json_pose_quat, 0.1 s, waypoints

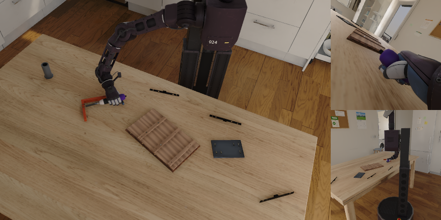R 213 -464 1, 36 34 -87, 84 28 46, 0, tips 31 55 85, 16 28 62, 5 27 61, -7 24 57, -19 27 49. Base. Camera 1175 -294 1208, -62 4 -79, 0 100 6
{"arm": {"position": [0.213, -0.464, 0.001], "rotation": [0.054, 0.545, 0.798, 0.253], "gripper": 0.000, "thumb": [0.031, 0.055, 0.085], "index": [0.016, 0.028, 0.062], "middle": [0.005, 0.027, 0.061], "ring": [-0.007, 0.024, 0.057], "little": [-0.019, 0.027, 0.049]}, "base": [0.000, 0.000, 0.000]}

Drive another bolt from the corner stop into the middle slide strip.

{"arm": {"position": [0.214, -0.468, 0.000], "rotation": [0.055, 0.545, 0.798, 0.251], "thumb": [0.029, 0.061, 0.082], "index": [0.017, 0.038, 0.044], "middle": [0.005, 0.038, 0.046], "ring": [-0.008, 0.036, 0.047], "little": [-0.018, 0.036, 0.041]}}
